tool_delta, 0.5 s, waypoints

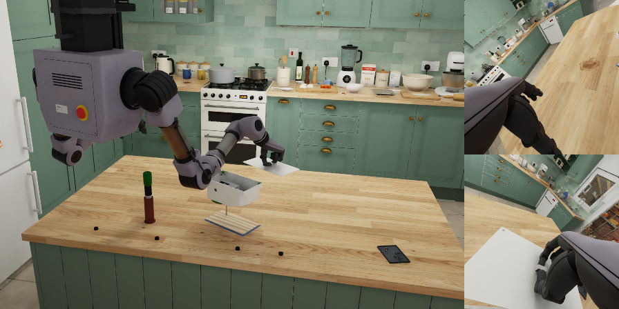R 172 643 1688, 5 100 4, 85 -7 53, 0, tips 15 36 108, 21 53 110, 5 45 63, -12 43 55, -28 40 51. L -443 588 1936, 0 100 0, -71 0 -71, 96, tips 15 12 123, 26 -105 124, 5 -106 125, -16 -106 122, -40 -102 103. Base. Camera 901, 0 33 94, 100 -1 0

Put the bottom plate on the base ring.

R500502498499500500500t502509495i499491494m500499501r500500500l500499500 L501498500500500500500 B388505571
